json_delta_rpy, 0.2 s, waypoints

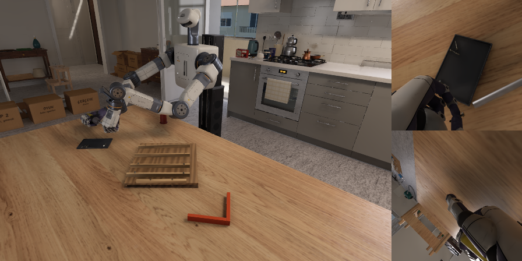R 771 -29 98, 91 12 40, 41 -16 -90, 0, tips 68 93 80, 21 44 85, 5 41 82, -11 40 79, -29 45 76. L 646 170 56, -35 -35 -87, -84 -30 46, 0, tips 18 -41 106, 20 -53 107, 6 -45 62, -10 -43 56, -22 -42 51. Base. Camera 914 1274 564, -52 -74 -43, -82 57 1

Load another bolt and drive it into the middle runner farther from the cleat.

{"right": {"position": {"x": -0.2, "y": -0.2, "z": 0.9}, "rotation": {"roll": 0.2, "pitch": 0.3, "yaw": 0.0}, "thumb": {"thumb_x": -2.9, "thumb_y": 1.3, "thumb_z": 1.2}, "index": {"index_x": 0.0, "index_y": -1.4, "index_z": -4.5}, "middle": {"middle_x": 0.1, "middle_y": 0.3, "middle_z": -5.1}, "ring": {"ring_x": 0.0, "ring_y": 0.1, "ring_z": -5.9}, "little": {"little_x": -0.1, "little_y": 0.0, "little_z": -1.7}}, "left": {"position": {"x": 4.4, "y": -9.0, "z": 2.1}, "rotation": {"roll": -1.0, "pitch": 0.2, "yaw": -1.1}, "thumb": {"thumb_x": 0.8, "thumb_y": -5.2, "thumb_z": -2.3}, "index": {"index_x": 0.5, "index_y": 4.7, "index_z": -2.7}, "ring": {"ring_x": -0.9, "ring_y": 0.2, "ring_z": 0.4}, "little": {"little_x": 0.4, "little_y": 0.0, "little_z": 0.0}}, "base": {"forward": 0.0, "left": 0.1, "turn_left": 0.0}}
